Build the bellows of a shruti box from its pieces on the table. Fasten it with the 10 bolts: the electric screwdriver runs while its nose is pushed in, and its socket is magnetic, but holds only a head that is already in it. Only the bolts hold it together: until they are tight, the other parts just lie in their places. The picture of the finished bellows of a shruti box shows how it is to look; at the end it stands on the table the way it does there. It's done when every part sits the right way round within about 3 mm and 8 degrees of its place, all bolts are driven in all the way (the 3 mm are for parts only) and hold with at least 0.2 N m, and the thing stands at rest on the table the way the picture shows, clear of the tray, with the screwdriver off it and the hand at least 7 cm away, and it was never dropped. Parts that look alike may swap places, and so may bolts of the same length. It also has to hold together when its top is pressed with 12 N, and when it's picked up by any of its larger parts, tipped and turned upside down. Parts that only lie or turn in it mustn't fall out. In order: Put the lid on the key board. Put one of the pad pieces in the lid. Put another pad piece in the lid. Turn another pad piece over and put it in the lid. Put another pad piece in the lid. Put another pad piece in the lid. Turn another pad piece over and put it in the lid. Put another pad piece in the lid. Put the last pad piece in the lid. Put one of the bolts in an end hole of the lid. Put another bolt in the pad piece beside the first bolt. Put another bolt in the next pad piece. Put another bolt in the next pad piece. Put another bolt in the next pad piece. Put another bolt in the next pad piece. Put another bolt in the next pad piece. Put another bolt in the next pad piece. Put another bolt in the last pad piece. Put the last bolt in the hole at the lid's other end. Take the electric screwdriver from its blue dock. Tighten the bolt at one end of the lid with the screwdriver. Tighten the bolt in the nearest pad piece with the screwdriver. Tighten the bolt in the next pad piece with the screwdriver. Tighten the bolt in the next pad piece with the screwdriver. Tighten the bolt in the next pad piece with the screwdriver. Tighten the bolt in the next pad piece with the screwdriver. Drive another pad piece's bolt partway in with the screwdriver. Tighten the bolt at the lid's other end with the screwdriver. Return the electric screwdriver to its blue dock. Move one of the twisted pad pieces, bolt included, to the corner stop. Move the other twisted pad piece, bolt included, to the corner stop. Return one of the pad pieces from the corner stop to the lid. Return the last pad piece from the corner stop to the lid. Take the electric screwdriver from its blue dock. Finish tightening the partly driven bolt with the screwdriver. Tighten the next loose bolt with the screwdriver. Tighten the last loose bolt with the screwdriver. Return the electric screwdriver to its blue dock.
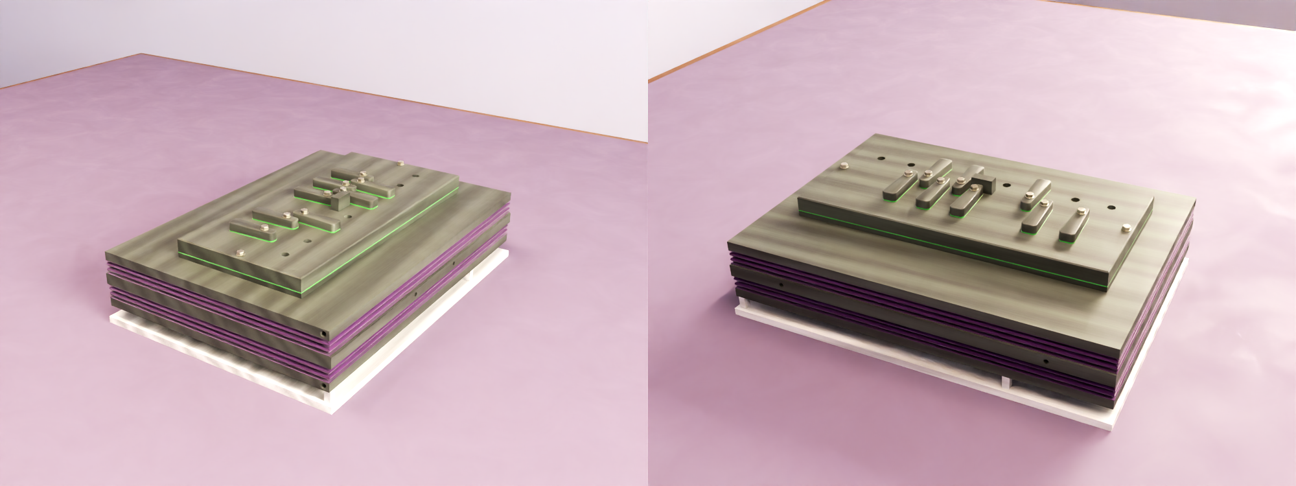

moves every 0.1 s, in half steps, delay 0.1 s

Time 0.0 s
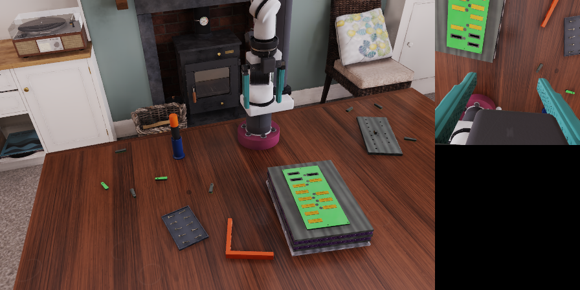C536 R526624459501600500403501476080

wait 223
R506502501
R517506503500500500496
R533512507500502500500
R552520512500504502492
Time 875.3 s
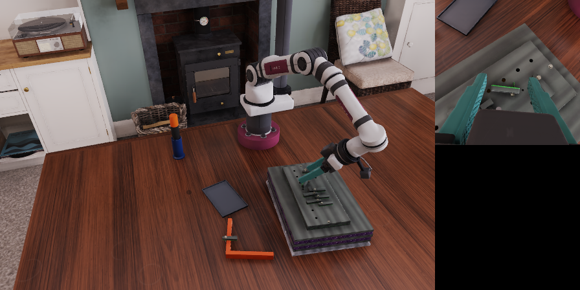C536 R558684454447577536556500583057

hold
hold
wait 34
R500502500
R500504500
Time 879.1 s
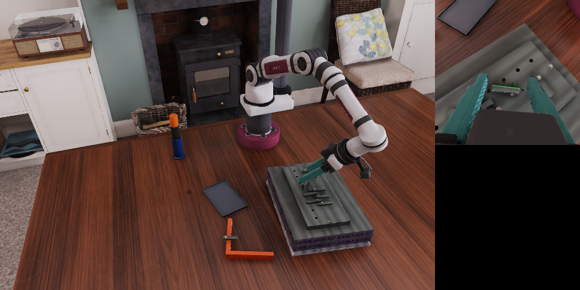C536 R558684454447577536556500583052

R500510500
R500514500
R500516500
R500518500
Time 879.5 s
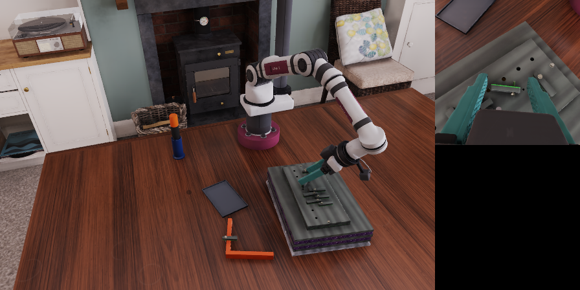C536 R558686454446576536556500583052

R500516500
R500514500
R502510500
R502508500
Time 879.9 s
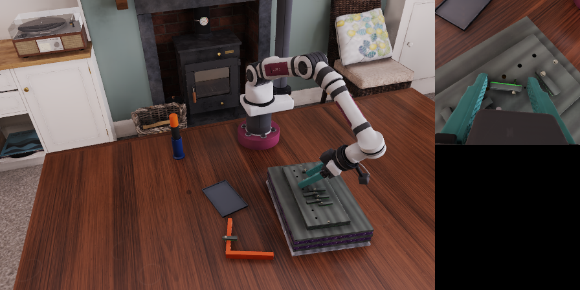C536 R558690454446576536556500583052

hold
R500504500
hold
hold
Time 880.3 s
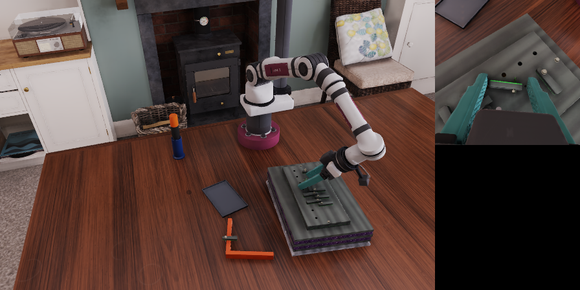C536 R558691454446577536556500583052

R500500500500500500496
hold
hold
R500500500500500500496
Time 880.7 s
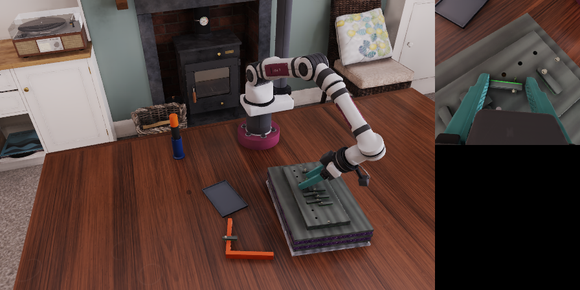C536 R558691454446577536556500583048

hold
R500500500500500500496
hold
R500500500500500500496
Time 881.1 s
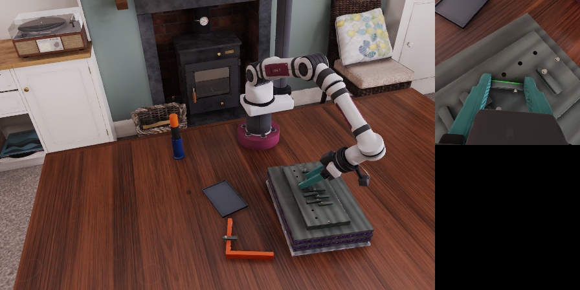C536 R558691454446577536556500583043

hold
R500500500500500500505
hold
hold
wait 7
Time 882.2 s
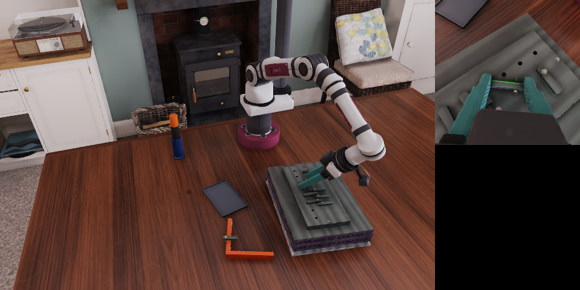C536 R558691454446577536556500583043

hold
hold
hold
hold
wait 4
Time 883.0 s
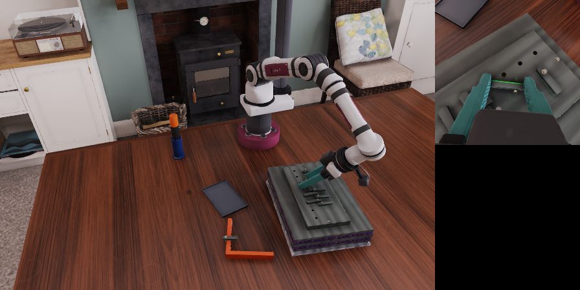C536 R558691454446577536556500583043

hold
hold
hold
hold
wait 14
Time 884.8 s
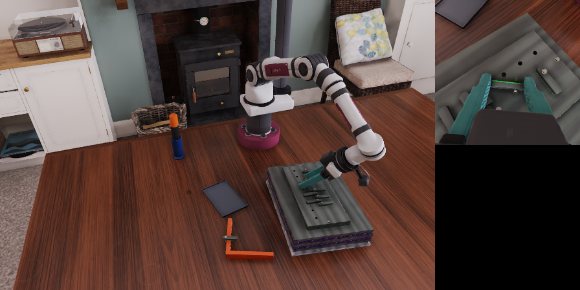C536 R558691454446577536556500583043

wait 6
R498498500
R496492499
R496482499500500498500
R489472496495502497500
R480464491487508494500
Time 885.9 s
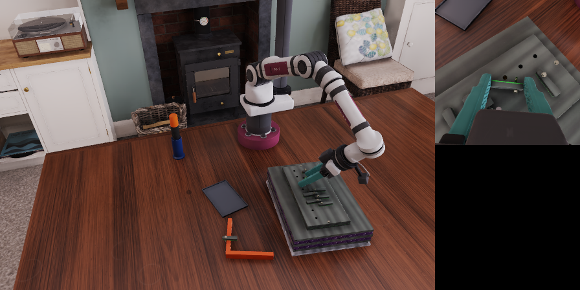C536 R556687453448578535556501583043

R465460485476514490500
R450456475465520483500
R440456467454524477500
R435458461447528474500
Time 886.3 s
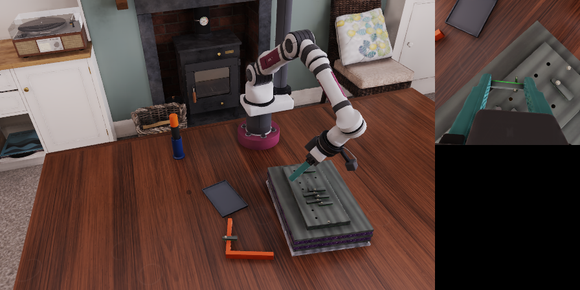C536 R546678448463591520568512572043

R431460458445530474500
R425462459443532474500
R423466463443530472500
R424470465443530472500
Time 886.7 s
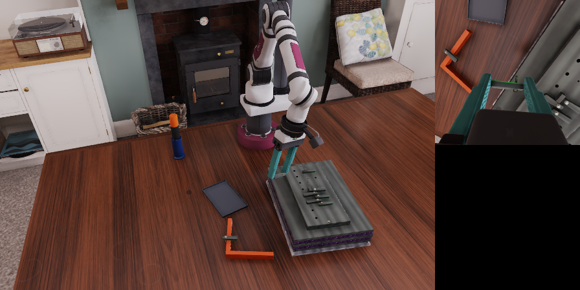C536 R531671440485598486586520546043

R428474469448528476500
R433476472452526479500
R440482477459522482500
R449488482465518485500
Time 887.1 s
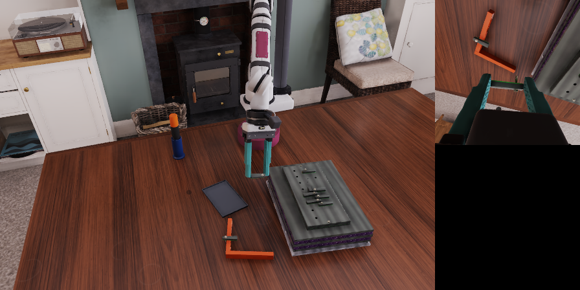C536 R515666433496587451597515519043

R457492486474514488500
R466494489480512491500
R474498492483510493500
R479498493485508494500
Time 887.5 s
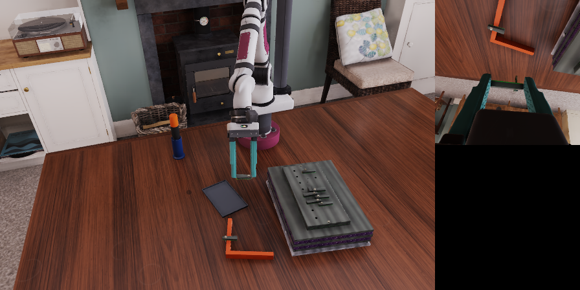C536 R509665431497580440599511510043

R483498497489506496500
R485498496489506496500
R483498497489506494500
R481496495487508494500
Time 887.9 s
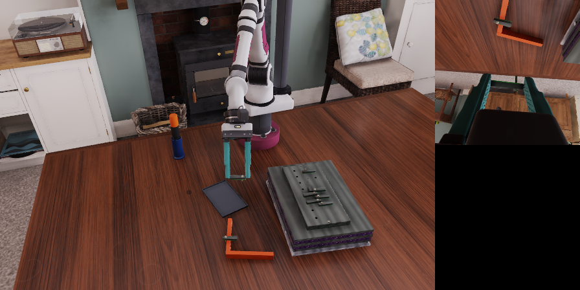C536 R505664430498574433600507504043

R481500495487508494500
R477502495485508492500
R477512493485506494500
R481528495489506496500
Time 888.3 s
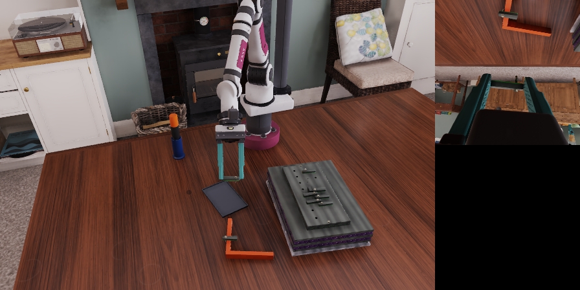C536 R500666429498567426600502498043

R487546496491504497500
R492564499
R496574503498502500500
R503576504
